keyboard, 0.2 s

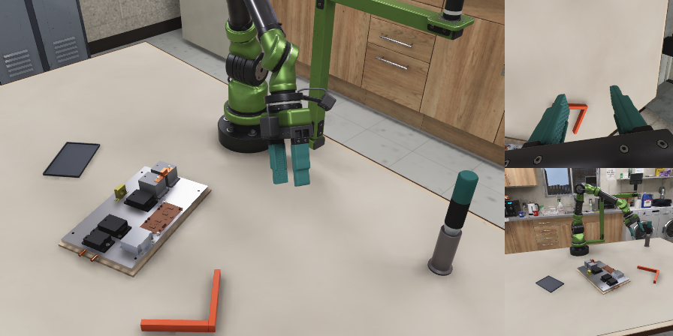R 67 548 717, 9 85 -51, 51 -48 -71, 57. Camera 757, 0 59 81, 100 0 0

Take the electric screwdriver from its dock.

> d21 r2 i3 e6 l5
